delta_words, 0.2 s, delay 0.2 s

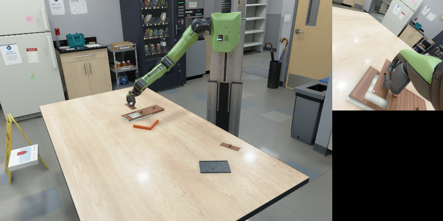R -283 687 1697, -8 100 6, -62 -9 78, 0, tips 18 38 106, 19 56 107, 7 45 63, -10 43 56. Base. Camera 778, -2 40 92, 100 4 0

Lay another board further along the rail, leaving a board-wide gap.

R down 36 near 1 tipaway 0t501507496i501494497m500500500r500500500 B500500500
